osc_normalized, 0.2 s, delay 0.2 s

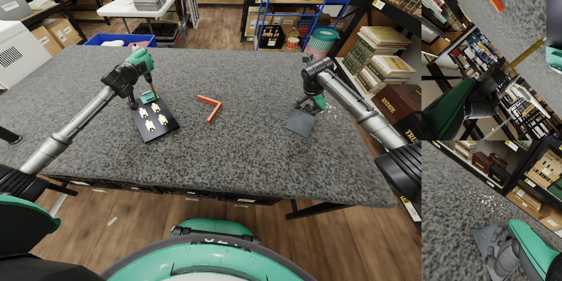R 640 -327 46, 13 20 -97, 9 -98 -19, 2, tips 18 35 106, 18 60 108, 6 43 74, -10 40 66, -22 39 59. L 682 360 220, 76 65 -5, -64 76 12, 0, tips 34 -64 103, 20 -40 66, 5 -39 66, -10 -35 61, -22 -33 58. Base. Camera 137 9 509, 55 7 -83, 10 -99 -1

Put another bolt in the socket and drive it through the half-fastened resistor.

[0.012, -0.039, -0.013, -0.066, 0.049, -0.052, 0.95, 0.000, 0.000, 0.000, 0.000, 0.000, 0.000, 0.000, 0.000, 0.000, 0.000, 0.000, 0.000, 0.000, 0.000, 0.000, -0.001, 0.010, -0.034, -0.005, -0.003, 0.001, 1.00, 0.000, 0.000, 0.000, 0.000, 0.000, 0.000, 0.000, 0.000, 0.000, 0.000, 0.000, 0.000, 0.000, 0.000, 0.000, 0.000, 0.000, 0.000]
